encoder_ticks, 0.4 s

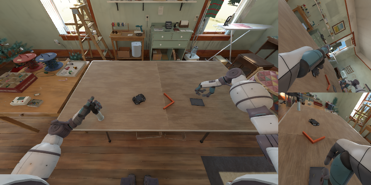R joints 45 49 -12 69 85 -90 -63, 655 -532 861, -18 7 -98, 51 86 -3, 3, tips 24 41 133, 27 75 135, 9 55 93. L joints -8 34 10 111 128 -49 3, 464 257 942, 0 -100 7, -100 0 8, 0, tips 85 -117 98, 33 -78 115, 7 -79 121. Torso joints 521. Base. Head 0 50. Camera 162 0 1490, 64 0 -77, 0 -100 0
2557,2604,1907,2830,3015,1027,1336,3,24,41,133,27,75,135,9,55,93,1955,2440,2160,3311,3504,1490,2077,0,85,-117,98,33,-78,115,7,-79,121,521,0,0,2048,2048,2618

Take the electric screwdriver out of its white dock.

2557,2605,1907,2830,3015,1027,1336,3,24,41,134,26,75,136,9,55,93,1954,2441,2162,3316,3507,1491,2084,0,82,-118,99,32,-78,115,7,-79,121,521,0,0,2048,2049,2619
